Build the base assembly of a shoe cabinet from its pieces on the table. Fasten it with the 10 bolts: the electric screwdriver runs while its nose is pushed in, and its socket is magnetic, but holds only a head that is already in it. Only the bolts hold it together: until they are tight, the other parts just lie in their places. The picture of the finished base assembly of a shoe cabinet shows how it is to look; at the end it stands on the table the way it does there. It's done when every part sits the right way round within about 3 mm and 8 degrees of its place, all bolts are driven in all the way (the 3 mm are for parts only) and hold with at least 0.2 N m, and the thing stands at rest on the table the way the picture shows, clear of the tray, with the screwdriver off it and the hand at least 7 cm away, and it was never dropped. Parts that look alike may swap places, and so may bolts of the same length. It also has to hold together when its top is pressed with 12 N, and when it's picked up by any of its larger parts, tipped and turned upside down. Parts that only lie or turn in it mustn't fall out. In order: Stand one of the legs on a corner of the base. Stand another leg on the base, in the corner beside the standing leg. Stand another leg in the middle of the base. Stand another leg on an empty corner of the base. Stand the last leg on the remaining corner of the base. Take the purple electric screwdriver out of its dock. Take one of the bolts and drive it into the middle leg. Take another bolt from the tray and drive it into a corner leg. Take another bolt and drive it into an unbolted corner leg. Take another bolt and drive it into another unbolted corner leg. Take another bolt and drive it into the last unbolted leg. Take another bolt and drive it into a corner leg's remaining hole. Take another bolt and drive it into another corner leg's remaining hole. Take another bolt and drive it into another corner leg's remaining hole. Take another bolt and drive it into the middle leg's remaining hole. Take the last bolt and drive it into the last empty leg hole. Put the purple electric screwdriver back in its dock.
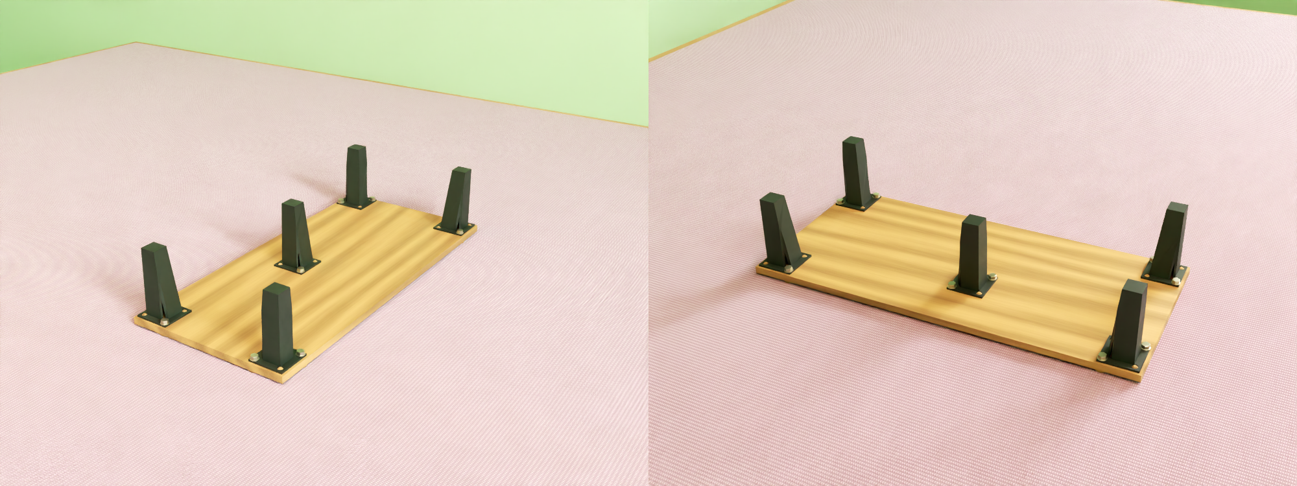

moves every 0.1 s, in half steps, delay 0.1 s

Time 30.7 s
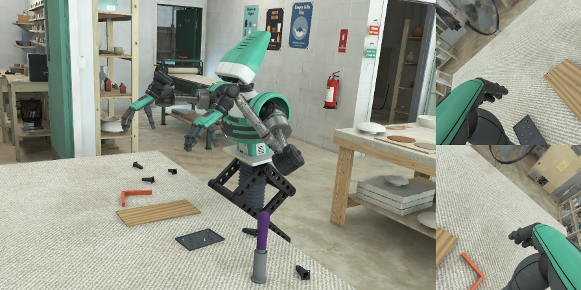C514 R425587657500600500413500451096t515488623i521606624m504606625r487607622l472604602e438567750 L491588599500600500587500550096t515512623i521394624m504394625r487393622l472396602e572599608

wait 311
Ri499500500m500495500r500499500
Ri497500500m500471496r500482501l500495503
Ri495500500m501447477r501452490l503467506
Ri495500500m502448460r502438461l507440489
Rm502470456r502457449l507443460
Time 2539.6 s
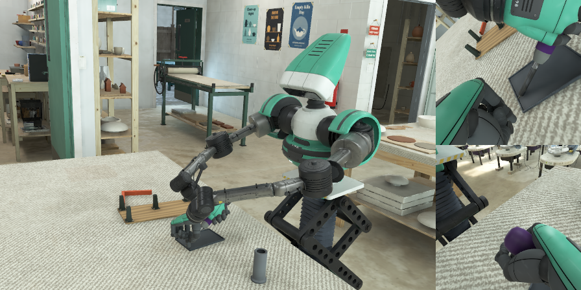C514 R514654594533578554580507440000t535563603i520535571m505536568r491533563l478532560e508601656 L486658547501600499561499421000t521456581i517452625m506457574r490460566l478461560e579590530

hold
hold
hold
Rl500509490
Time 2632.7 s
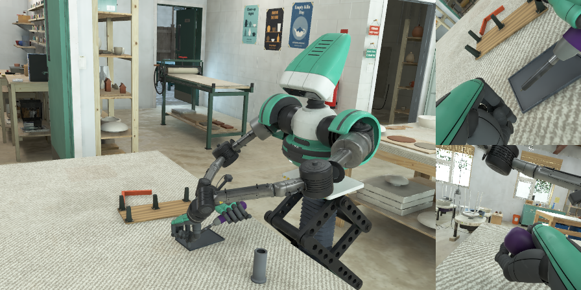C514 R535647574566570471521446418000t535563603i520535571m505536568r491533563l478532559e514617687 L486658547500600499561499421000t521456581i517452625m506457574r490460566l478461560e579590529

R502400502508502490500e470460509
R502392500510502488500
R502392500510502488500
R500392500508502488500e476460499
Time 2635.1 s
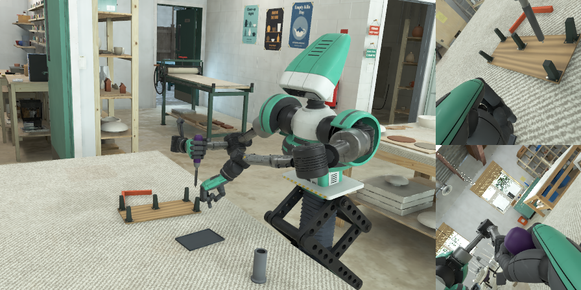C514 R501597632596490474473491404000t535563603i520535571m505536568r491533562l478532559e528617718 L502646604500600500600500493000t521456581i517452625m506457574r490460566l478461560e573577532

Re508516486
L502498502
hold
hold
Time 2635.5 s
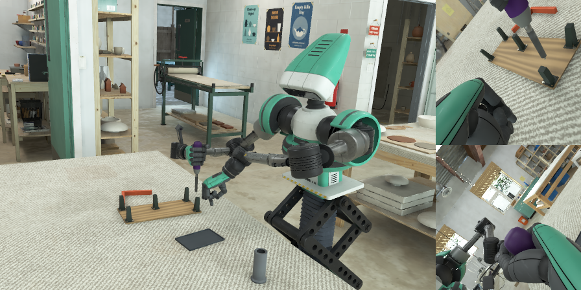C514 R501602632596488474473491404000t535563603i520535571m505536568r491533562l478532559e531621715 L503646607500600500600500499000t521456581i517452625m506457574r490460566l478461560e571578535

L500500500
hold
Rl500510490
Rm501509488
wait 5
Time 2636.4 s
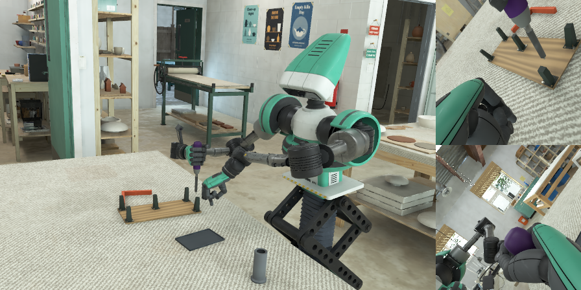C514 R501602632596488474473491404000t535563603i520535571m505536568r491533562l478532559e530621715 L503646607500600500600500499000t521456581i517452625m506457574r490460566l478461560e571578535

hold
Rm501509489
hold
hold
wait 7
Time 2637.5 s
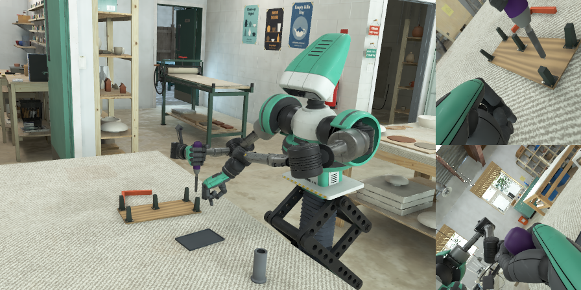C514 R501602632596488474473491404000t535563603i520535571m505536568r491533562l478532559e530621715 L503646607500600500600500499000t521456581i517452625m506457574r490460566l478461560e571578535

hold
hold
hold
Rm502509489r499511493
hold
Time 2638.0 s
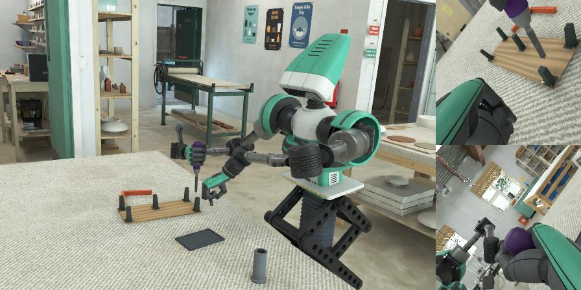C514 R501602632596488474473491404000t535563603i520535571m505536568r491533562l478532559e530621715 L503646607500600500600500499000t521456581i517452625m506457574r490460566l478461560e571578535

hold
hold
hold
Rm501509489
hold
Rr498511493
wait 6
Ri502510484
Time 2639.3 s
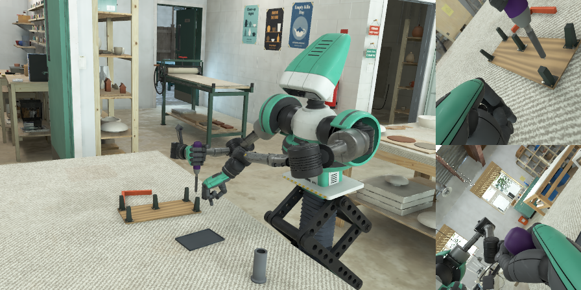C514 R501602632596488474473491404000t535563603i520535571m505536568r490533563l478532559e530621715 L503646607500600500600500499000t521456581i517452625m506457574r490460566l478461560e571578535

Rr499511493
hold
hold
hold
hold
Rr499511492
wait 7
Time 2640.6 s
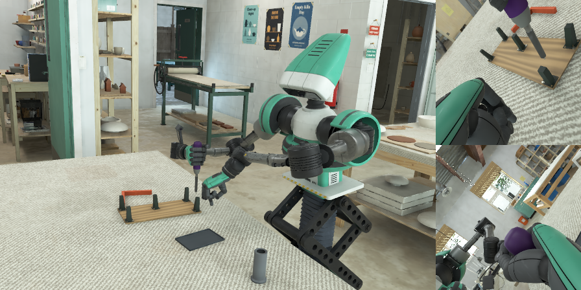C514 R501602632596488474473491404000t535563603i520535571m505536568r491533562l478532559e530621715 L503646607500600500600500499000t521456581i517452625m506457574r490460566l478461560e571578535

hold
hold
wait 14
R504502502
R514510506
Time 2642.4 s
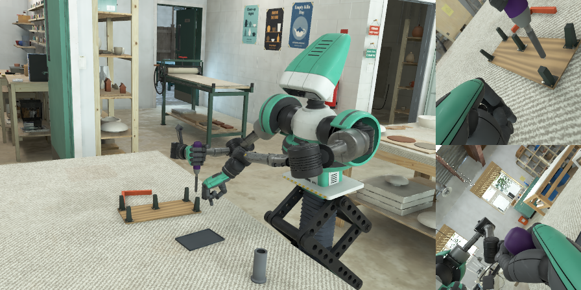C514 R501602632596488474473491404000t535563603i520535571m505536568r491533562l478532559e531621715 L503646607500600500600500499000t521456581i517452625m506457574r490460566l478461560e571578535

R518522507r499511493
R516538503
R512548500
R506550500
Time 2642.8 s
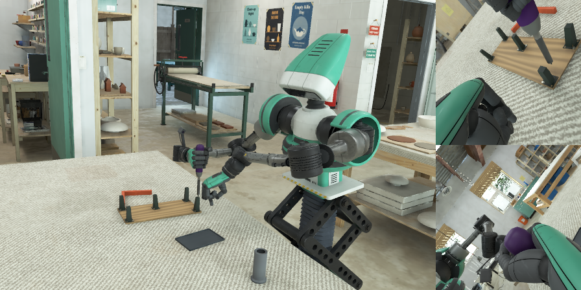C514 R504608633596488474473491404000t535563603i520535571m505536568r491533563l478532559e534623716 L503646607500600500600500499000t521456581i517452625m506457574r490460566l478461560e571578535

R502542500
R500532498
R500520496
R500510498
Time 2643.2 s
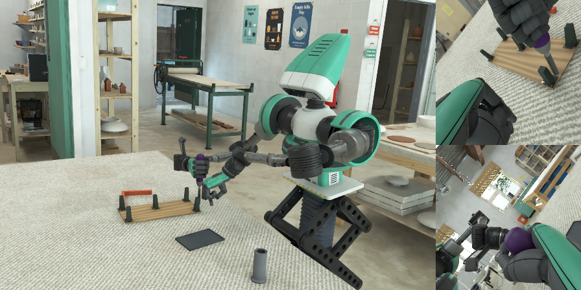C514 R505616633596488474473491404000t535563603i520535571m505536568r491533563l478532559e535625714 L503646607500600500600500499000t521456581i517452625m506457574r490460566l478461560e571578535

hold
R502498500
hold
hold
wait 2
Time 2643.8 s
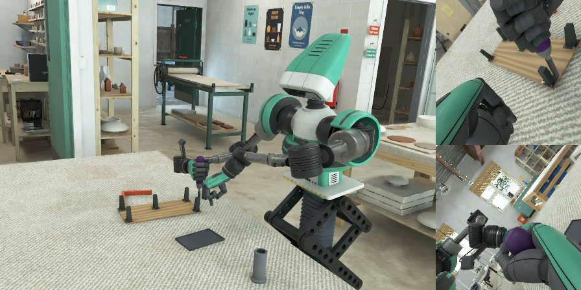C514 R505617632596488474473491404000t535563603i520535571m505536568r491533563l478532559e535625714 L503646607500600500600500499000t521456581i517452625m506457574r490460566l478461560e571578535

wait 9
Rm501510490l500510489
hold
hold
hold
hold
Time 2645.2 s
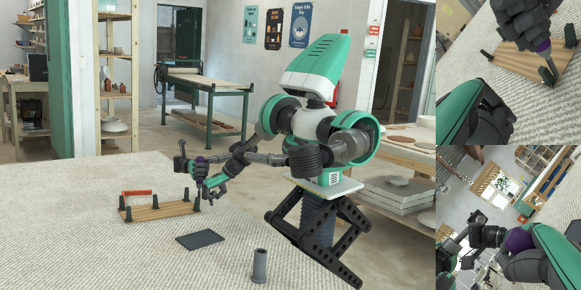C514 R505617632596488474473491404000t535563603i520535571m505537568r491533563l478532559e535625714 L503646607500600500600500499000t521456581i517452625m506457574r490460566l478461560e571578535

Rm501509489
hold
hold
hold
Rl500510490
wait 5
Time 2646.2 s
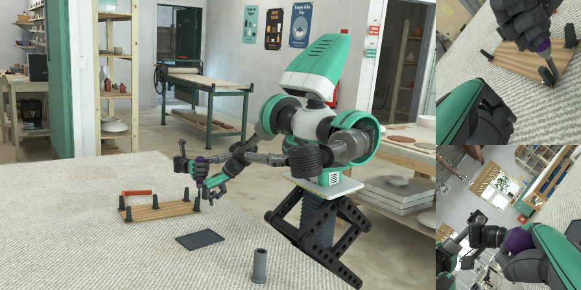C514 R505617632596488474473491404000t535563603i520535571m505536568r491533563l478532559e535625714 L503646607500600500600500499000t521456581i517452625m506457574r490460566l478461560e571578535

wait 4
Rr498511492
hold
Rl499510490
Rr499511492
hold
R500500500
R498502498
